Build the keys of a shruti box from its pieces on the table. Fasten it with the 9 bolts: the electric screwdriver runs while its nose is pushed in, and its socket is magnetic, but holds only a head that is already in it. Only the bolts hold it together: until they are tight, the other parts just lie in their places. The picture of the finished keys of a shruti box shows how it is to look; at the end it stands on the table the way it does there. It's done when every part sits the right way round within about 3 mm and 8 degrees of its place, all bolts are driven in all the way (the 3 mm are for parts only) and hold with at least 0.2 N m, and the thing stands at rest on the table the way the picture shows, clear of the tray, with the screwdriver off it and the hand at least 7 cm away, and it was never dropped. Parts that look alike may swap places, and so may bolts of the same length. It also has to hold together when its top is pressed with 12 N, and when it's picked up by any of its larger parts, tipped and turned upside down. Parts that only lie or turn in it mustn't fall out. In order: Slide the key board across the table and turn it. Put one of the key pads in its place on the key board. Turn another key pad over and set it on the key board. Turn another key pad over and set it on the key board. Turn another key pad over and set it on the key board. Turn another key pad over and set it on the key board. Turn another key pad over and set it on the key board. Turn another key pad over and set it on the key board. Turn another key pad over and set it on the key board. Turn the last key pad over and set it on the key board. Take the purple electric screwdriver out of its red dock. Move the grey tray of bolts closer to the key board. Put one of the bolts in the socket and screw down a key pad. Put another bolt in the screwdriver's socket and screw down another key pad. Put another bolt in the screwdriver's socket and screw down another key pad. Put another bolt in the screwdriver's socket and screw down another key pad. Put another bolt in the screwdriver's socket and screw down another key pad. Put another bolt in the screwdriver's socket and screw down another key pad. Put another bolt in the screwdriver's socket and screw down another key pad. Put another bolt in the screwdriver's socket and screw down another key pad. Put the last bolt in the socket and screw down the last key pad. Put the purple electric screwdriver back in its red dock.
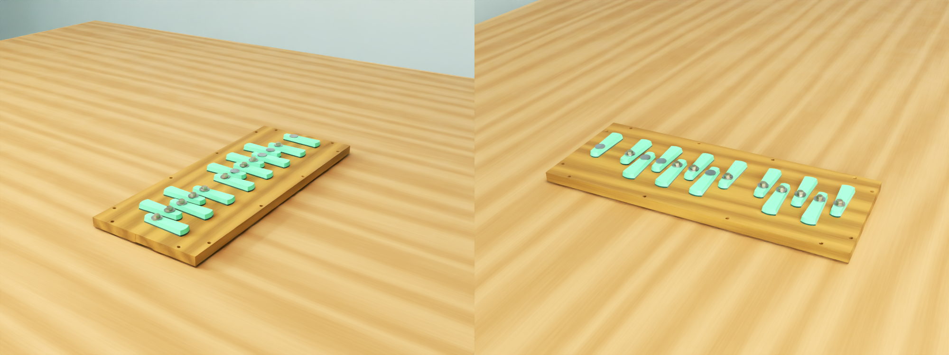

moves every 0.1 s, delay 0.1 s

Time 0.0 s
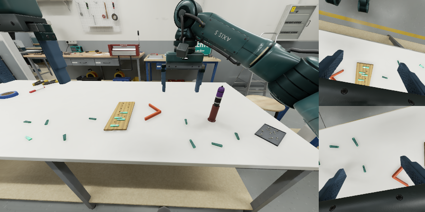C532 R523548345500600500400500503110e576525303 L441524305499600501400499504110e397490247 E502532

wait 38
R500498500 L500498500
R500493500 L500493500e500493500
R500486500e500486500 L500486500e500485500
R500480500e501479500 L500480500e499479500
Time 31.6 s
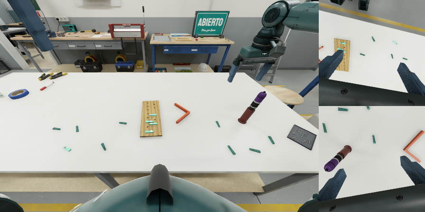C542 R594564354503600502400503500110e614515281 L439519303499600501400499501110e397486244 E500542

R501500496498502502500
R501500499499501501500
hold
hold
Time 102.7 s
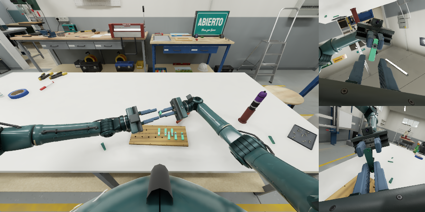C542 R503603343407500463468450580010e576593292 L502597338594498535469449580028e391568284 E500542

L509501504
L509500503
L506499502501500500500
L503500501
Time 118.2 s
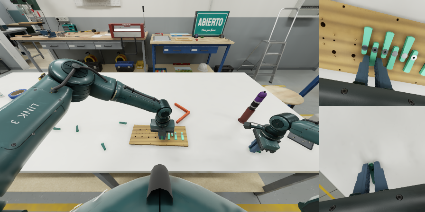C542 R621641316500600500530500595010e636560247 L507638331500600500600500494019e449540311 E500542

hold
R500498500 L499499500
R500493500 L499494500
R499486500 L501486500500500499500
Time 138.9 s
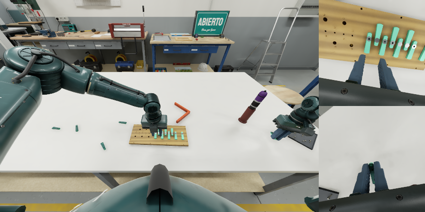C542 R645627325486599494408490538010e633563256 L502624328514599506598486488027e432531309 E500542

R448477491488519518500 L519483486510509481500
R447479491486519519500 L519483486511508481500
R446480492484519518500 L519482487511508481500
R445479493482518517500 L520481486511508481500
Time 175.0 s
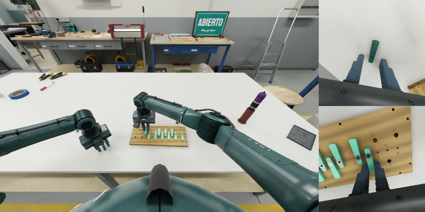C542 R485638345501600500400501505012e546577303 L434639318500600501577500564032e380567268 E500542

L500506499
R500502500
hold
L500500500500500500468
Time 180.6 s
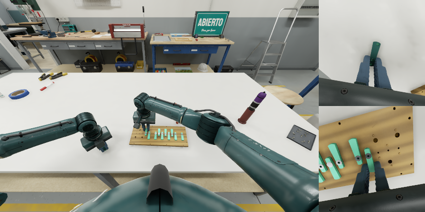C542 R485639346501600500400501505012e546577303 L433641317500600501577500564010e380568268 E500542

R499501500499500500507
R499501500
hold
hold
R501497500 L500496500
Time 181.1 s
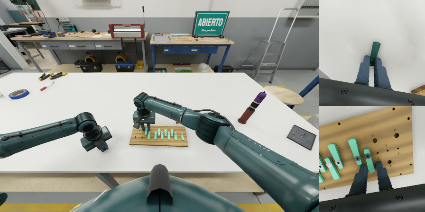C542 R484639346501600499400501505019e545577303 L433641317500600501577500564010e380568268 E500542

R501492500 L500491500
R500483500500500501500e506491505 L500484501501500499500
R500476500499499503508 L501477502501500498500
R498471502498498507500 L504472505502502493500
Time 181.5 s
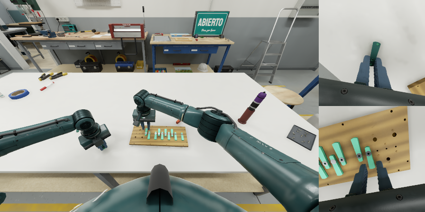C542 R485631345497600498400497504027e548574304 L434633318502600502577497564010e379565267 E500542

R495468502496497513500 L508468508505503488500
R492465502494495519500 L512465511508504483500
R491463504493494523500 L516464513509504479500
R490463505493494524500 L517464515510505477500
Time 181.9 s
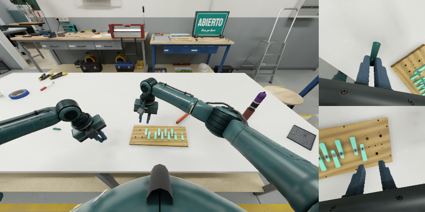C542 R482617347472596490404472499027e555573306 L439619322525596511577473558010e375559260 E500542

R490463505493494524500 L517463515511505477500
R492463505494494524500 L516462514511504478500
R493462506495495525500 L515460514512504478500
R492462505495496525500 L515460514512504478500
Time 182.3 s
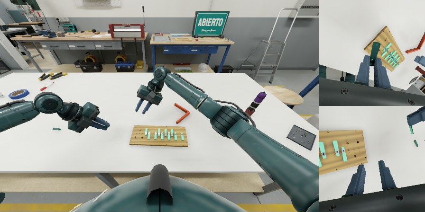C542 R477598349437574477424435495027e558573306 L446600329560576525563436543010e372555254 E500542

R491462504495496525500 L516461514512503478500
R491461505496496525500e498499500 L515461514513503479500e498496495
R492460506497497525500 L513461514513503479500
R493460505497497525500 L513460514513503479500
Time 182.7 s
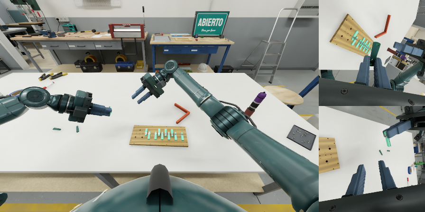C542 R474582351418548470451413496027e558573306 L452585334580551532544414528010e371554252 E500542

R493461504497497525500 L514460513513502478500
R494462505497498525500 L513459513514501478500
R493463505497499524500 L512460514514501479500e507525507
R490470502498500519500 L512466513511501483500
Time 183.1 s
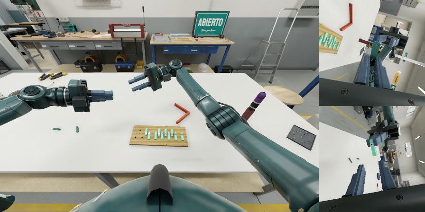C542 R471565353407513465486401499027e552573305 L458568340592516537514401508010e373561254 E500542

R486479498499500514500 L515475511508501487500e512530513
R486489496499500508500 L515485508505500492500
R489497497 L512494505
R493500498 L508497502501500499500e504508505
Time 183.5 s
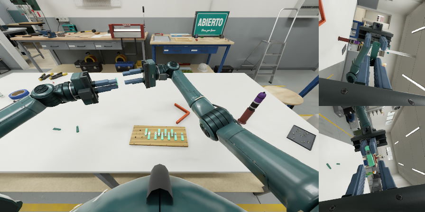C542 R466559352406500465500400500027e548574304 L464560344593501537501400500010e377570259 E500542

hold
hold
hold
hold
R500500500
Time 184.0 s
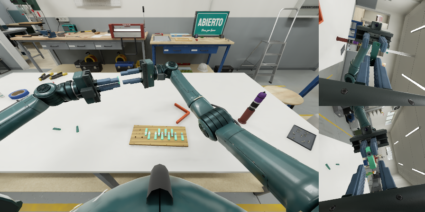C542 R465559352406500465500400500027e548574304 L465560344593500537501400499010e378571259 E500542

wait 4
R496500499
R492499499501500501500
R490499498
R491500498501501500500
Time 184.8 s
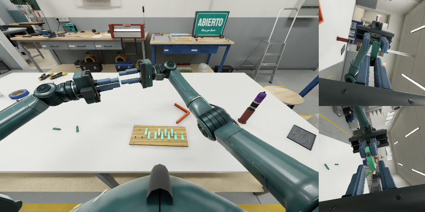C542 R462559351406500465501400499027e546573304 L465560344593500537501400499010e378571259 E500542

R494500498
R498500499500500500500
hold
R501500501500500500473
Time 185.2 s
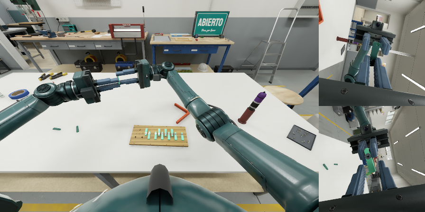C542 R461559351406500466501400499027e545574304 L465560344593500537501400499010e378571259 E500542

hold
R500500500
hold
hold
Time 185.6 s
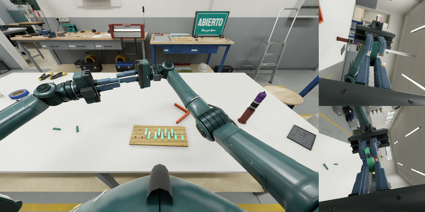C542 R461559351406500466500400499013e545574304 L465559344593500537501400499010e377571259 E500542

L500501500
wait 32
L500501500500500500514
hold
hold
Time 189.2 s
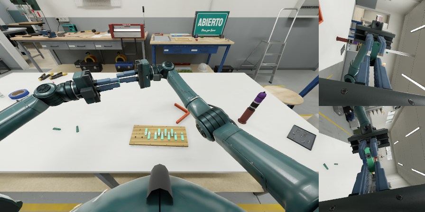C542 R461559351406500466500400498012e545573304 L465560344593500537500400499015e378571259 E500542

hold
R501501500
R505501502 L496499498
R509501503 L490500496500500501500e498500493
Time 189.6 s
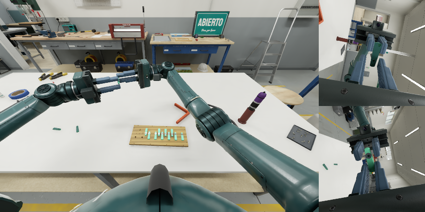C542 R461559351406500466501400499012e546574304 L464560344593500537500400499024e377571258 E500542

R515503504504500499500 L483502495499500502500
R518507504509499498500 L478506495498500503508e495499487
R514514500517498497500 L475513497496500507500e496499488
R508521496525498496500 L474520500494500511500e498498492
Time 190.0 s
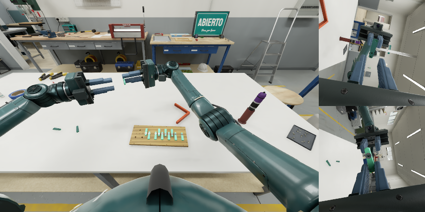C542 R468561353406505465499401489012e550574305 L456562342593505537505400501032e375570253 E500542

R504525493530496495500 L474524503493500513500e499499497
R502527492532494494500 L475526504492500514500e500500500
R501526491532492494500 L475526505492499514500
R503526491531491494500 L475526504492499514500
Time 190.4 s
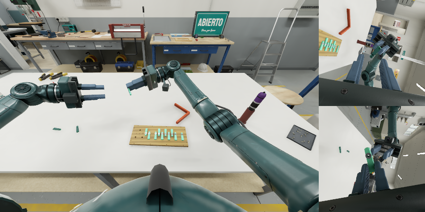C542 R469574349411531467494420440013e554577304 L443574344588530536527405514032e375570253 E500542

R504527491531489493500e510502500 L474526504492499515500
R504527492531487493500 L472526504493499515500
R503526492529485493500 L472526504493499515500
R503527493528484493500 L472525504492499514500
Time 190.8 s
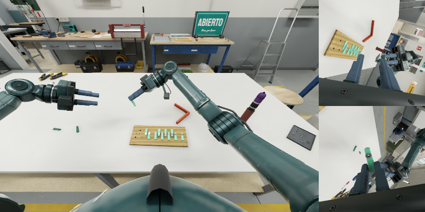C542 R471585346420552470501452412013e557578304 L432585345580550533545414524032e374567254 E500542

R504526493528482492500 L472525503492499514500
R505526492526480492500 L473525503493499515500
R505524491525479491500 L473525503493499515500
R505525492524478491500 L473525504493499515500
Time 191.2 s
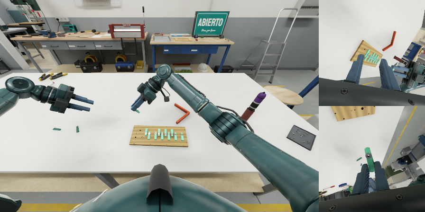C542 R473597342435572475525489404013e558578304 L420596347566570527562429534032e376567258 E500542

R505525492522477490500 L473524503493499515500
R505525491521476490500 L473524503493498514500
R505525492520474490500 L472523504493498515500
R506525493518474489500 L472523504493498515500
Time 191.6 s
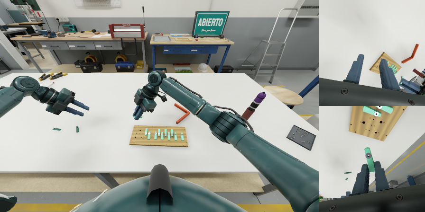C542 R475608338455588483558514420013e558577304 L408606348548585520574448542032e378567264 E500542

R506524492516473488500 L471524503493498515500
R505524492514472487500 L470524502494498515500
R505524493512472487500 L471524502494498515500
R505523494511472487500e490493503 L471523502493498515500
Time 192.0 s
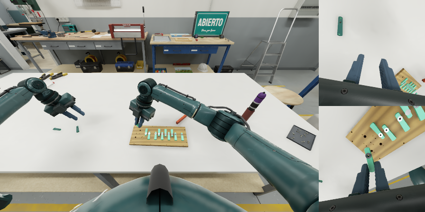C542 R478619335479597491588515456013e554575305 L395617349527596512582471549032e381568269 E500542

R505523494509474487500 L471522503494498515500e507500514
R504523494507478489500 L473522502494499515500
R503522496504486493500 L477522502495499512500
R502522498502493496500 L484522502497499509500
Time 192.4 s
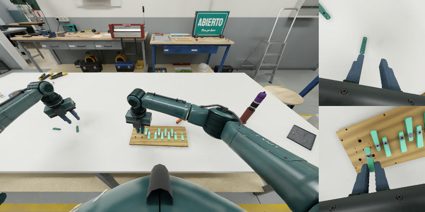C542 R480630333499600499600501493012e550574305 L381627351504600501585496553032e385568275 E500542

R501518499 L491518501
R500512499 L497512499500500502500
L500506499
R500501500
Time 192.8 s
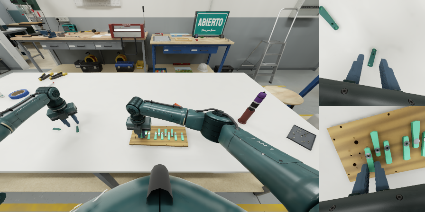C542 R480636332501600500600499495012e549576304 L379633350499600500585501553032e386570276 E500542

hold
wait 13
R500501500 L500501501
R500502500 L500503501
R499504500 L500507502
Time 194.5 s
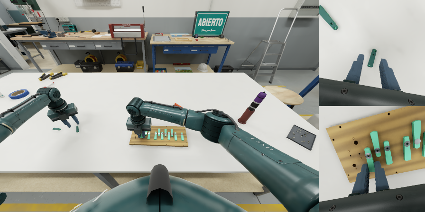C542 R480636332500600500600500495012e549576304 L379633351499600500585501553032e386570276 E500542

R499505500 L500512502499501500500
R500506501 L500514503
R500506500 L500513502500501500500
R500505500499499500500 L500511501
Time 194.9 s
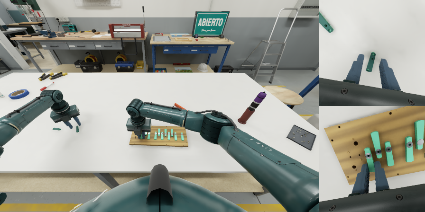C542 R480638332500600500600500495012e548577303 L379638352499600499585501552032e389572279 E500542

R500503500 L500507500
R500503500500500500500 L500504500
hold
hold
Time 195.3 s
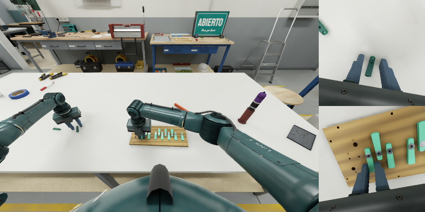C542 R480639333500600500600500496012e548578303 L379641352499600500585501552032e389573279 E500542

L500501501500500500468
hold
L500500500
hold
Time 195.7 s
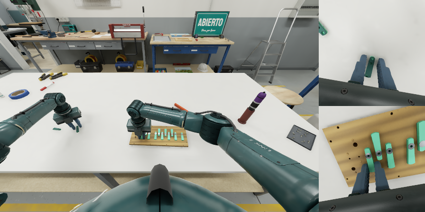C542 R480639333500600500600500496012e548578303 L379641352499600500586501552011e389573279 E500542

hold
hold
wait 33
R500502499500500500514
R500502499500500500506
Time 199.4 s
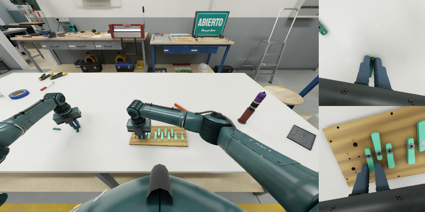C542 R480639333500600500600500496012e548578303 L379641352499600500586501552010e389573279 E500542

hold
hold
R499500500 L499498500
R499495500 L499493500
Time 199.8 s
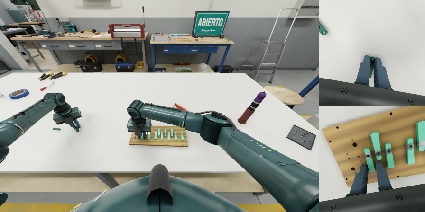C542 R480639333500600500600500496018e548578303 L379641352499600500586501552010e389573279 E500542

R500488500 L501486500
R500480500500502502500 L504480499500499498500
R500478501499506506508 L510478498500496494500
R498480503499511511500 L521481497499493489500
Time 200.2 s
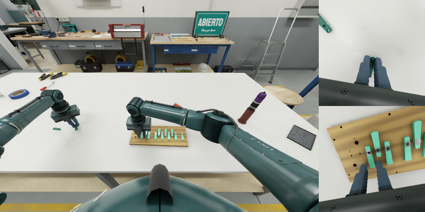C542 R480633332498600500600502494019e551576304 L380634352501600500585499553010e387571277 E500542

R497483504498515516500 L530486497498490484500
R496486505496518520500 L535489496497488481500
R495487506494520522500 L539489496496487479500
R496487505493520522500 L539489496495487478500
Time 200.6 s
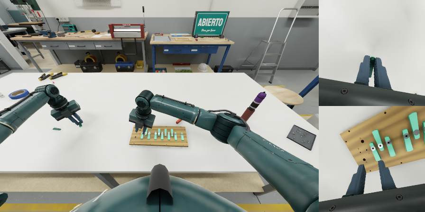C542 R478625334472596499591527469026e563581302 L394628350526596499572481566010e387572276 E500542

R496486505491520522500 L539488497494487478500
R497485505489519522500 L541487497493488478500e501506496
R497485505488517522500 L540487497493489479500
R497485506487517522500 L539487496492489479500
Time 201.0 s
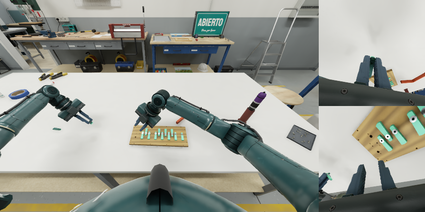C542 R477619336441581499565546440026e572589296 L412623349556583499549467581010e387575274 E500542

R497484506485516522500 L539488495490490478500
R497484506484514523500 L537488496489490478500
R498484505483512523500 L536487497489491478500
R499483505482511522500 L538485497489492478500
